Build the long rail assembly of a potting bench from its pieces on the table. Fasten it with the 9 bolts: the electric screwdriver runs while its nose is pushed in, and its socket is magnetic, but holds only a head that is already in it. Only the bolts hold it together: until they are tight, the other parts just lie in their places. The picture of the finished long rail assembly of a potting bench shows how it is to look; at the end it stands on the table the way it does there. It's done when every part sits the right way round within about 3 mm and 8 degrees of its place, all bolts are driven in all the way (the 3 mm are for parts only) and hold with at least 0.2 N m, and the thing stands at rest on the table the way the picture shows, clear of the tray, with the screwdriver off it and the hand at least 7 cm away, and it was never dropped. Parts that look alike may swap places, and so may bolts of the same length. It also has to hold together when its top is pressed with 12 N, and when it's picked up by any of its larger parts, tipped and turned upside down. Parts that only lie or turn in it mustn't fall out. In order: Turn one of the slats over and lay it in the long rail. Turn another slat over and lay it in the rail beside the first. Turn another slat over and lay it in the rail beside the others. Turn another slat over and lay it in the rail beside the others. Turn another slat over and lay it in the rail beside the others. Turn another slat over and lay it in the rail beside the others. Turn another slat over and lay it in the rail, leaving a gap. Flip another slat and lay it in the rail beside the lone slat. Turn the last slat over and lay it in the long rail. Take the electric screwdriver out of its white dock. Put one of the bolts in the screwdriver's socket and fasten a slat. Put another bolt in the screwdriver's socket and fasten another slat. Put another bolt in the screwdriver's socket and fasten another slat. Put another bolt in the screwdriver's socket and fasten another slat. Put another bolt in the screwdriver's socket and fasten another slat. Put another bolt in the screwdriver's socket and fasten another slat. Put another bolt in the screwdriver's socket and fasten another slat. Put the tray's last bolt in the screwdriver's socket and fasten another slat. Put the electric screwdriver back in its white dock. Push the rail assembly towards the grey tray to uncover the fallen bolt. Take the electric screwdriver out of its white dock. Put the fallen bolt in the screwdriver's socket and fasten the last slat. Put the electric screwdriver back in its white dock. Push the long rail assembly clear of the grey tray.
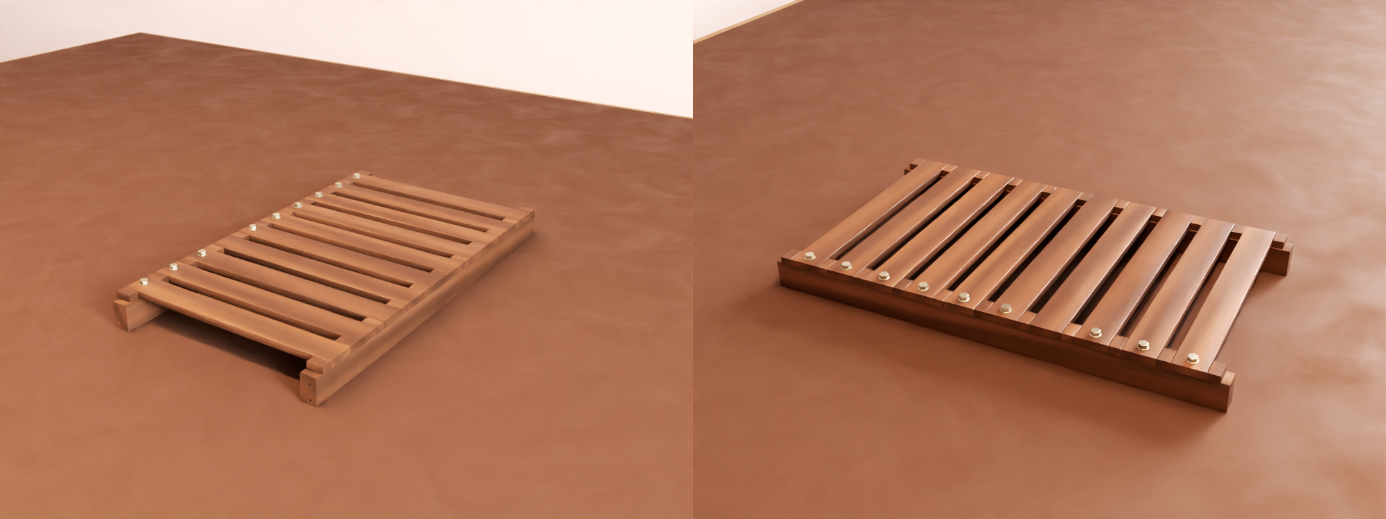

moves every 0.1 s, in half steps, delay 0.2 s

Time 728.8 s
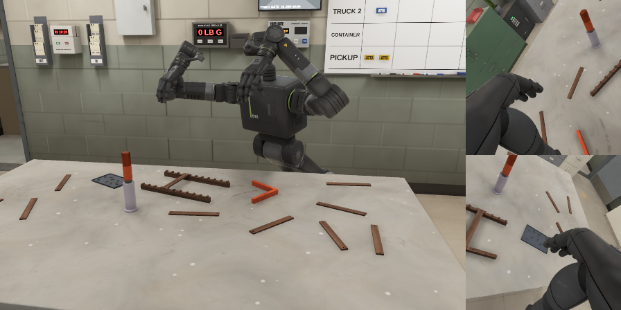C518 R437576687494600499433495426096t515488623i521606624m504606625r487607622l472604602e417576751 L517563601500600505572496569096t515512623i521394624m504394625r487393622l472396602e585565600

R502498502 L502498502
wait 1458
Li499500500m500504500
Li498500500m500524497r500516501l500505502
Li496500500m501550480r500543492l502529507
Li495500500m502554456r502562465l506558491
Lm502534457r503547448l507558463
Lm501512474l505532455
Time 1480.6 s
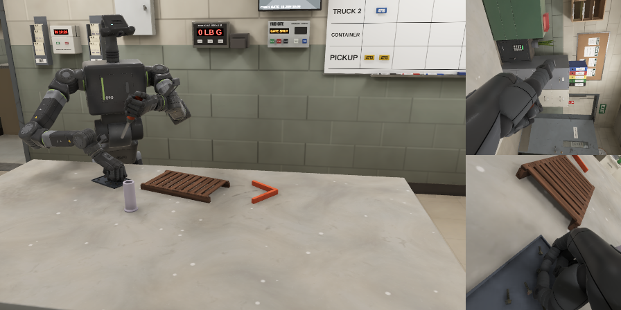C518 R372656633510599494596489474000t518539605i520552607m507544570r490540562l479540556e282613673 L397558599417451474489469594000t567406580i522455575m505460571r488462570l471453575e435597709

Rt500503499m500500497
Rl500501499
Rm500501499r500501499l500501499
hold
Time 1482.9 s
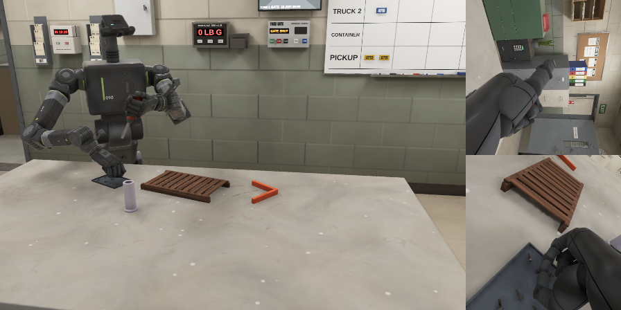C518 R372650633517598507592486463000t518539606i520551608m507545563r489542557l478542552e283615674 L397558599417451474489469594000t567406580i522455575m505460571r488462570l471453575e435597710

R501480492530522485500
R501480494528522485500
R501482494528520485500
R503482494530520485500
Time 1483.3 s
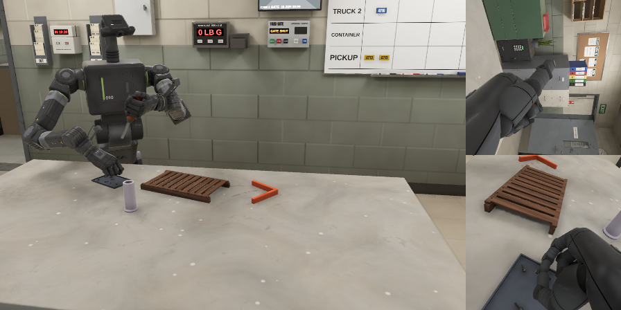C518 R373647633530592525584487447000t518539606i520551608m507545563r490543556l478542551e284616675 L397558599417451474489469594000t567406580i522455575m505460571r488462570l471453575e435597710

R503480494530520485500
R501480494528520485500
R501480494528520485500
R501482494530522485500
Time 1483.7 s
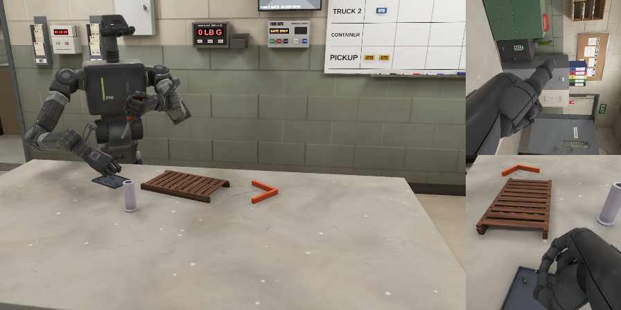C518 R375643633544582538574492433000t518539606i520551608m507545563r490543556l478542551e284617676 L397558599417451474489469594000t567406580i522455575m505460571r488462570l471453575e435597710

R503482494530520485500
R503482494530520485500
R502484496530520485500
R500484496528520487500
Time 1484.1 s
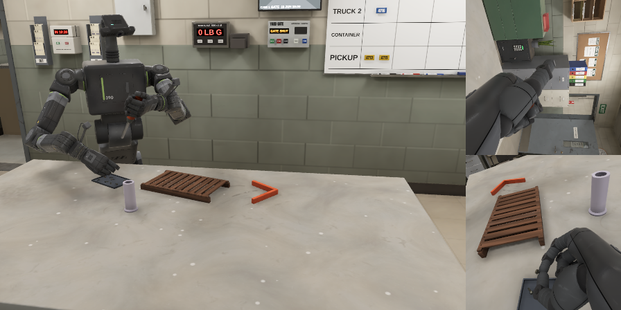C518 R376639632558567547562500422000t518539606i520551608m507545563r490543556l478542551e284619678 L397558599417451474489469594000t567406580i522455575m505460571r488462570l471453575e435597710

R502482496528520485500
R502482498530520485500
R502484498530520485500
R502482498528520485500
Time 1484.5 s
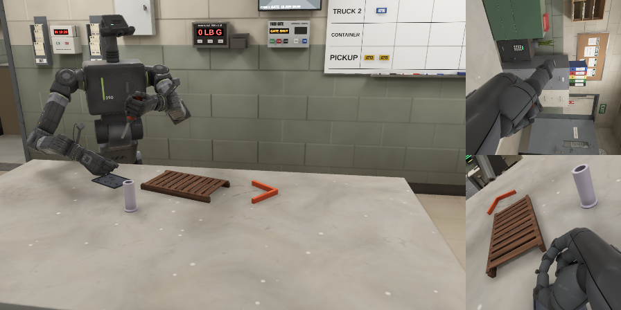C518 R378635632571549550551512415000t518539606i520551608m507545563r490543556l478542551e284622680 L397558599417451474489469594000t567406580i522455575m505460571r488462570l471453575e435597710

R502482498528520485500
R502482498530522485500
R504484500530520485500
R504484500528520485500
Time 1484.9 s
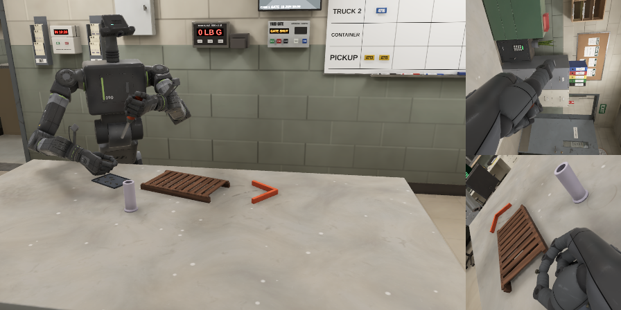C518 R379630632584528546538528412000t518539606i520551608m507545563r490543556l478542551e283625684 L397558599417451474489469594000t567406580i522455575m505460571r488462570l471453575e435597710

R502484498528520487500
R502486498523518489500
R502490500517512490500
R504492502511506495500
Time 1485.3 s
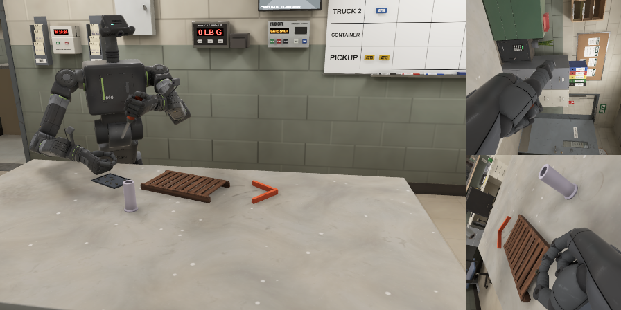C518 R381626631591513538530541414000t518539606i520551608m507545563r490543556l478542551e283627687 L397558599417451474489469594000t567406580i522455575m505460571r488462570l471453575e435597710

R502494502504502498500t501504498
hold
hold
hold
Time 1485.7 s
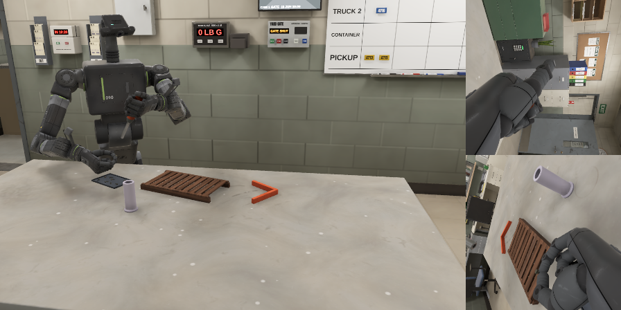C518 R381625631593508535528545416000t518539606i520551608m507545563r490543556l478542551e283628688 L397558599417451474489469594000t567406580i522455575m505460571r488462570l471453575e435597709

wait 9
Rt502504499
hold
hold
hold
hold
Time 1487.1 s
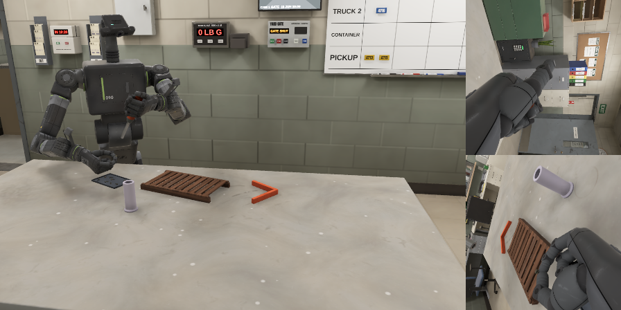C518 R381625631593508535528545416000t519539606i520551608m507545563r490543556l478542551e283628688 L397558599417451474489469594000t567406580i522455575m505460571r488462570l471453575e435597710

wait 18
Rt500504498
hold
hold
hold
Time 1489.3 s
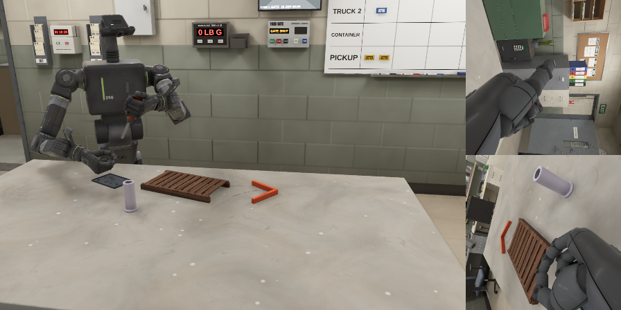C518 R381625631593508535528545416000t519539606i520551608m507545563r490543556l478542551e283628688 L397558599417451474489469594000t567406580i522455575m505460571r488462570l471453575e435597710

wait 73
Ri500495496
hold
hold
hold
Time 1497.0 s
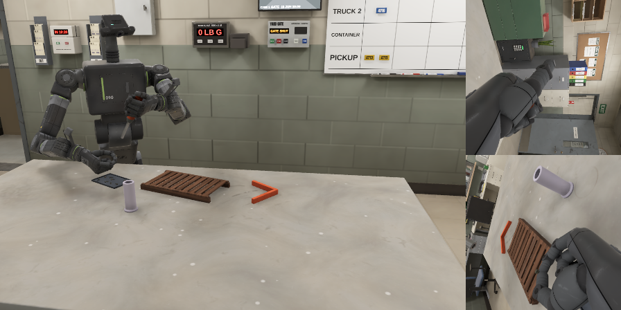C518 R381625631593508535528545416000t518539606i519551608m507545563r490543556l478542551e283628688 L397558599417451474489469594000t567406580i522455575m505460571r488462570l471453575e435597710

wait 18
Rt500503499
hold
hold
Ri501496497
Rm500500501r500500501l501500501
Rm500500502r500499501
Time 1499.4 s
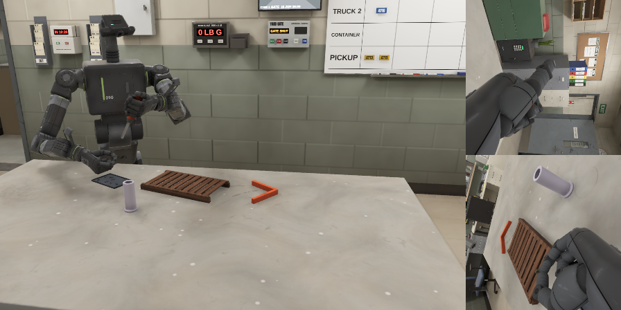C518 R381625631593508535528545416000t518539606i519551608m507545563r490543556l478542551e283628688 L397558599417451474489469594000t567406580i522455575m505460571r488462570l471453575e435597710

hold
Rr500499501
hold
Rl500499501
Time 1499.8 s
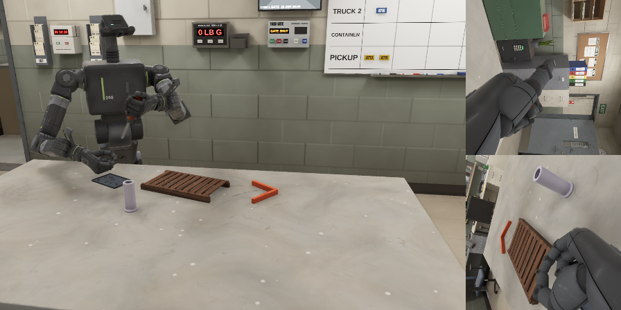C518 R381625631593508535528545416000t518539606i519552608m507545565r490542558l479541552e283628688 L397558599417451474489469594000t567406580i522455575m505460571r488462570l471453575e435597710

hold
hold
Rm500500501
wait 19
Ri501495496
hold
hold
Rt500502499
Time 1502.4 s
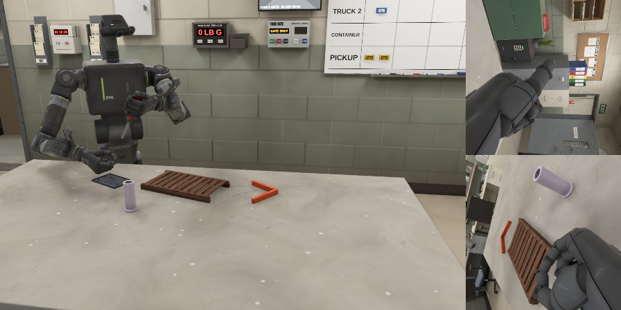C518 R381625631593508535528545416000t518539606i519551608m507545566r490542558l478540553e283628688 L397558599417451474489469594000t567406580i522455575m505460571r488462570l471453575e435597710

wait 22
Rt499503499
hold
hold
hold
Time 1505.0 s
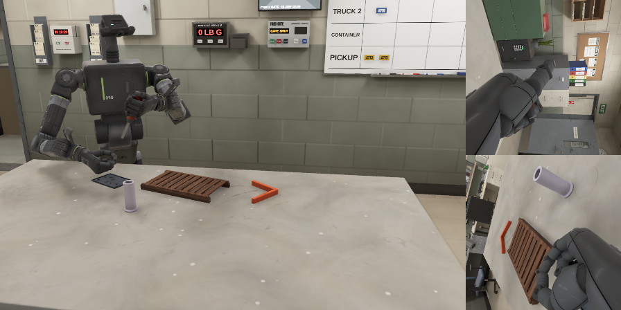C518 R381625631593508535528545416000t518539606i519551608m507545566r490542558l478540553e283628688 L397558599417451474489469594000t567406580i522455575m505460571r488462570l471453575e435597710

hold
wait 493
L493502507498502498500
R502496502500498498500 L486512513498504498500
R502496502502494498500 L474524519496506496500
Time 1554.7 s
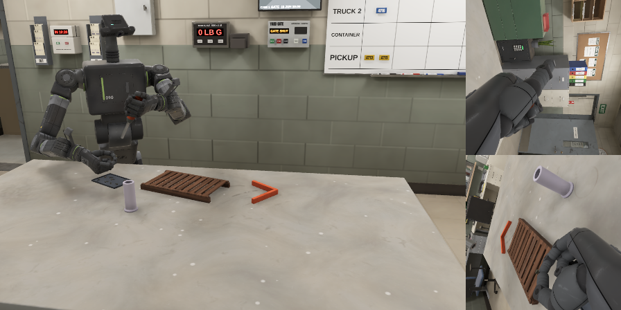C518 R381625631593508535528545416000t518539606i519551608m507545566r490542558l478540553e283628688 L397558599417451474489469594000t567406580i522455575m505460571r488462570l471453575e435597710

R502496502502492498500 L465534524493508493500
R500496500504492498500 L461540526491510493500
R500494500504492496500 L461542528493512493500
R500494502502492496500 L467536524493510493500
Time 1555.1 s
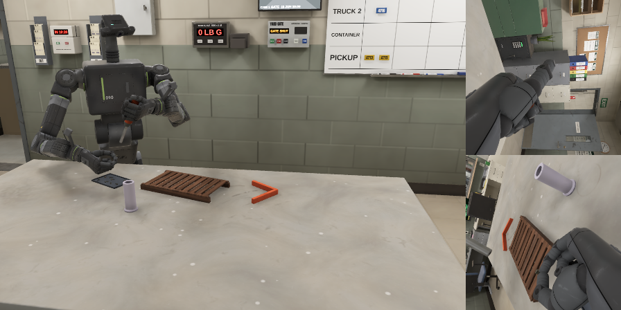C518 R381625631592506539532546417000t518539606i519551608m507545566r490542558l478540553e284628688 L392564602414453479492472596000t567406580i522455575m505460571r488462570l471453575e433601711

R502498504500494498500 L476526517495508495500
L485512510496504498500
R500498502 L493504507
L500498504500500498500
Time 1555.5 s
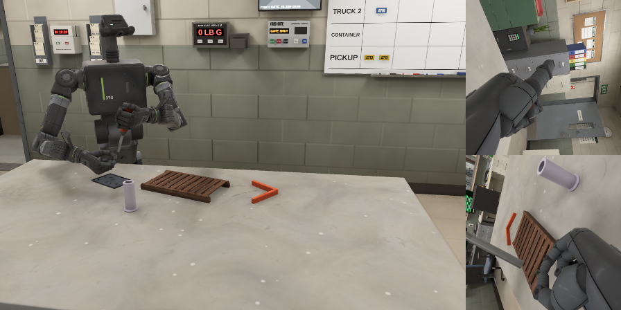C518 R381624631590504544537547420000t518539606i519551608m507545566r490542558l478540553e286627686 L385572607411456487497477597000t567406580i522455575m505460571r488462570l471453575e430607713

R500496502500500500500
hold
hold
hold
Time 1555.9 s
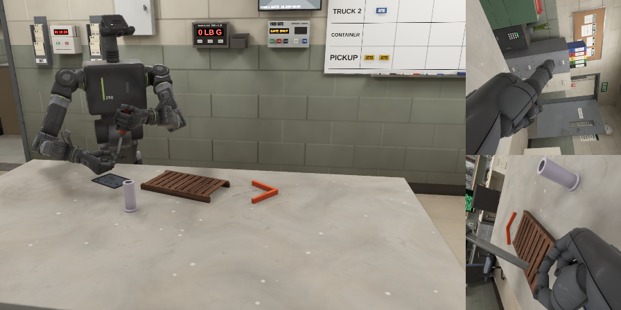C518 R381624631590504544537547420000t518539606i519551608m507545566r490542558l478540553e286627686 L384573608411457488498478597000t567406580i522455575m505460571r488462570l471453575e429607713

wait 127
R502496502
R504494502502502498500
R506492501504502496500
R506492501504504496500
R504492500
R504490500
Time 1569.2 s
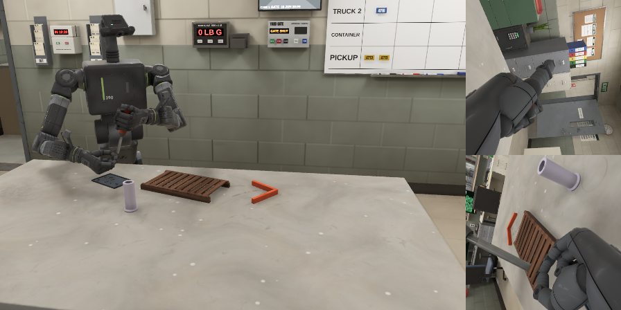C518 R381623631590502543537548421000t518539606i519551608m507545566r490542558l478540553e286628686 L384573608411457488498478597000t567406580i522455575m505460571r488462570l471453575e429607713

R504490500
R504490500500500500500
R502492500
R502492500
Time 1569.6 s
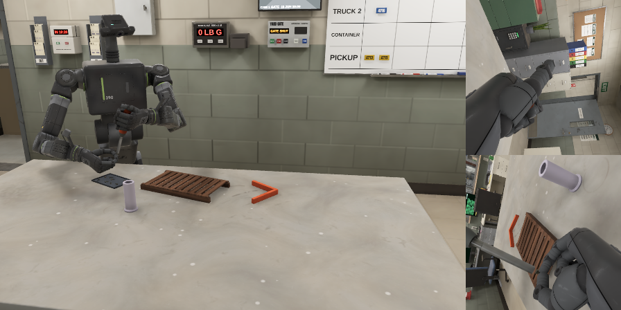C518 R382622630591500542536549421000t518539606i519551608m507545566r490542558l478540553e287627686 L384573608411457488498478597000t567406580i522455575m505460571r488462570l471453575e429607713

R502494500
hold
R502496502
hold
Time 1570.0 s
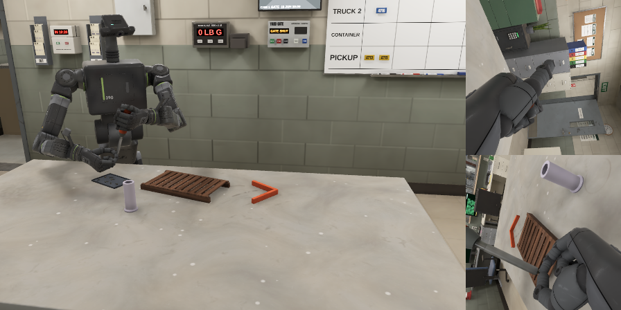C518 R383621630591500542536549421000t518539606i519551608m507545566r490542558l478540553e287627685 L384573608411457488498478597000t567406580i522455575m505460571r488462570l471453575e429607713

Lr500500496
R500498502
R498502504 Lm500499495
R497506506
R497508506t500502499 Li500500495
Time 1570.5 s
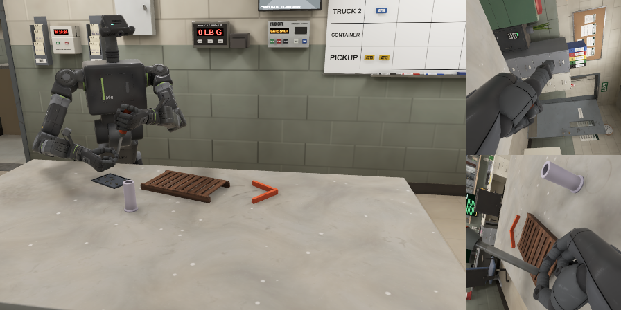C518 R383621630591500542536549421000t518539606i519551608m507545566r490542558l478540553e287627685 L384573608411457488498478597000t567406580i522455575m505460571r489462570l471453575e429607713

R497508506
R497508506t500503499
R498504504t500504499m500500499r500501499l500501499
R500502504t501505498i501497499m500500498
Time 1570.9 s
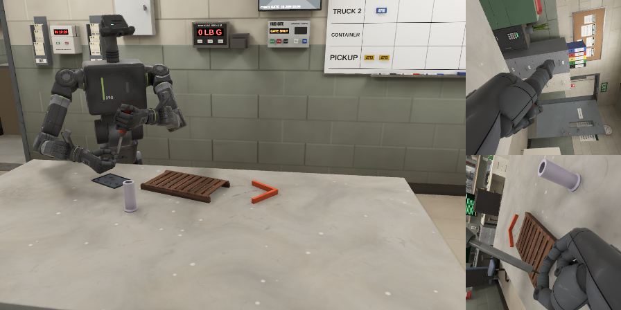C518 R382623631591500542536549421000t517539606i520550606m507545566r490542558l478540553e287628686 L384573608411456488498478597000t567406580i522456575m505461571r489462570l471453575e429607713

Rr500501498l500501499
Rm500500498l500500499
Rt500504498i500496498
hold
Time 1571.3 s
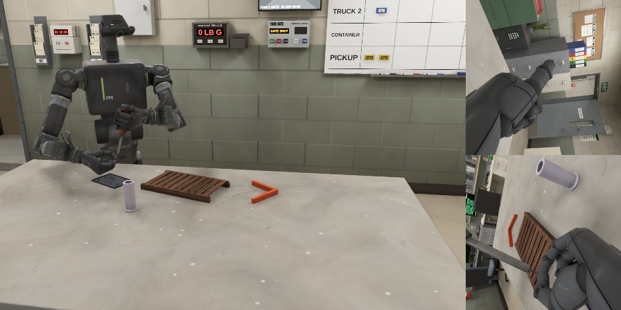C518 R382624631591500542536549421000t518540606i520550607m507545564r490543557l478542552e286628687 L384573608411457488498478597000t567406580i522456575m505461571r489462569l471453575e429607713

Rt500505498
hold
Rm500501500l501501500
hold
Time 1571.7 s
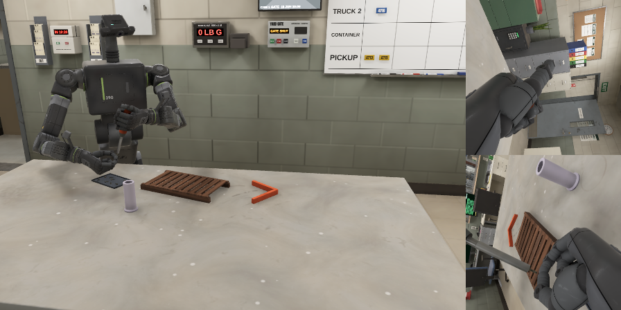C518 R382624631591500542536549421000t517540606i519550607m507545563r490543556l478541551e286628687 L384573608411457488498478597000t567406580i522456575m505461571r489462569l471453575e429607713

Rt501505497
hold
hold
hold
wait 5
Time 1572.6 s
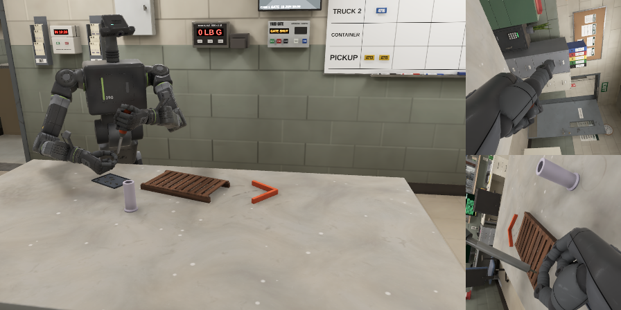C518 R382624631591500542536549421000t517540606i519550608m507545563r490543556l478542551e286628687 L384573608411457488498478597000t567406580i522456575m505461571r489462569l471453575e429607713

hold
hold
hold
hold
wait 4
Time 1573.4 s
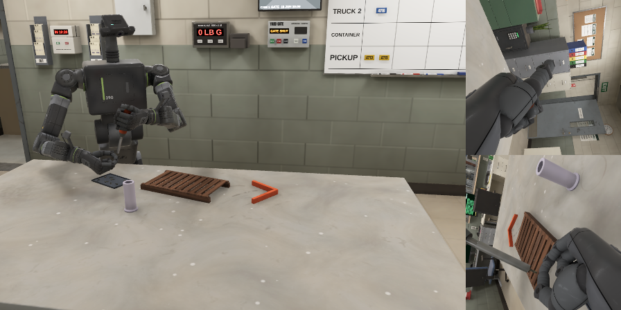C518 R382624631591500542536549421000t517540606i519550608m507545563r490543556l478542551e286628687 L384573608411457488498478597000t567406580i522456575m505461571r489462569l471453575e429607713

hold
hold
hold
hold
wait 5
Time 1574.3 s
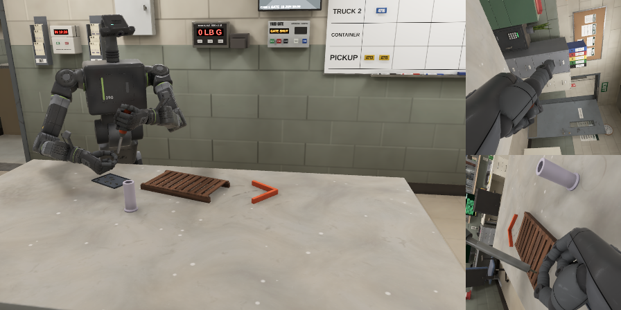C518 R382624631591500542536549421000t517540606i519550608m507545563r490543556l478542551e286628687 L384573608411457488498478597000t567406580i522456575m505461571r489462569l471453575e429607713

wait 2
R496504504t501504498i501497498l500499500
R487516505496498502500t501501499i500501499m500500502r500498502l501498502
R493522505489496505500t500498499i499505500m499499506r500498507l501498506 L503496508
R515512508477494509500t500495500i499508501m500497509r500498508l501498507 L506498515496500498500
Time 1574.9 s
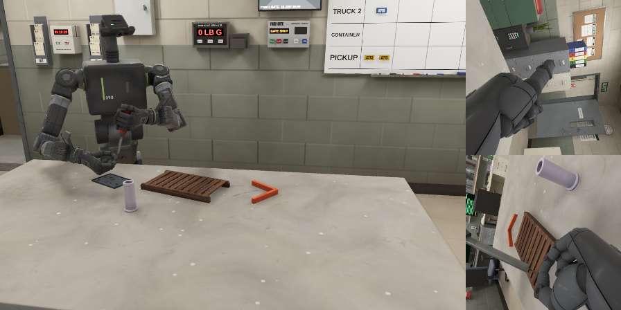C518 R381625631591501542536549421000t517540607i520550608m507545563r490543556l478542551e286628687 L384573608411457488498478597000t567406580i522456575m505461571r489462569l471453575e429607713

R539504509468490512500t500496501i499506501m500499505r500499506 L515502526495502493500
R549500510466490516500t500496500i499504500m500500502r500500504l500499503 L524506539491504491500
R549502510466490516500t500498500i500502500m500500502r500500502 L532510550489504489500
R549500512466490516500t500498500m500500502l500500501 L533512558485504488500
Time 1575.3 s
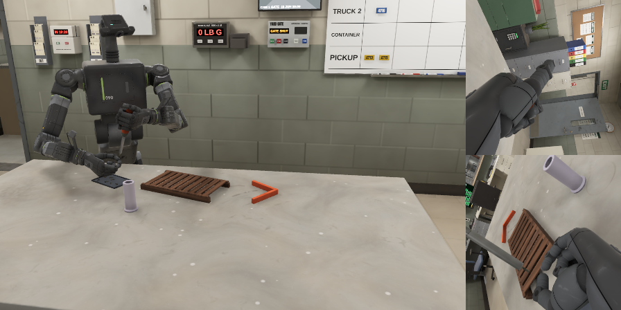C518 R386629632587517546538535415000t518536606i518558608m507544570r490540565l479539559e289627685 L387574612409460491498481598000t567406580i522456575m505461571r489462569l471453575e432610716

R551500510466490514500i500501500m500500502 L535512563486504486500
R551500510464490516500m500500502 L537512565486506486500i500500496
R547502512466490516500t500499500i499501500e525482477 L537512563486506486500
R547500512466490514500 L533512562486506486500
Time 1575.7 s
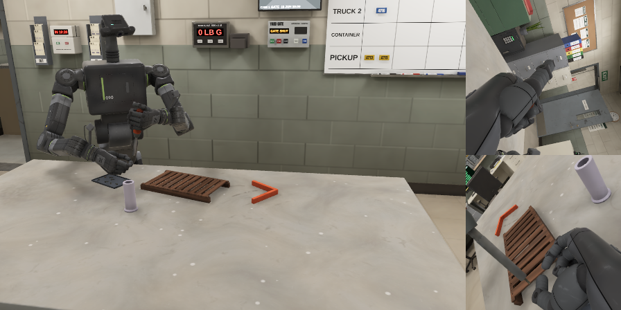C518 R395632634582535546541520411002t517535606i518559608m507543573r490540566l479539560e294625682 L393578623406467496499490599000t567406580i522456575m505461571r489462569l471453575e437614723

R547502510466490514500t500499500i500501500 L533512560486504486500
R549502512466490514500t500499500i500501500 L535514563484506486500e529512542
R549502514466490516500t500498500i500501500 L535514563486506486500
R547502516466490516500t500499500 L535512561486506486500
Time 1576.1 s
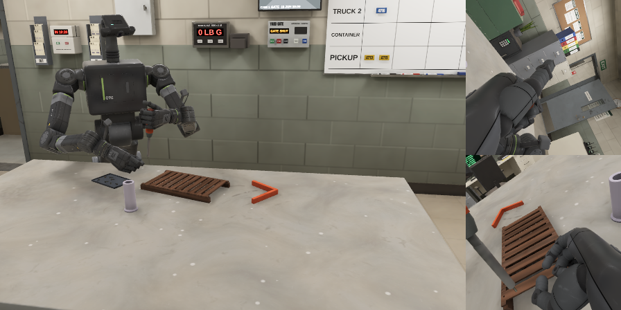C518 R404634635573555541547502412003t517534606i518560608m507543574r490540566l479539560e300622678 L401582636403476502502500600000t567406580i522456575m505461571r489463569l471454574e443619732

R547502516466490514500t500499500i500501500 L533514560486506486500
R549502514466490514500 L534518556486504486500
R551504512464490514500t500499500i500501500 L527528545489504489500
R549514512466490514500 L517536530493504493500
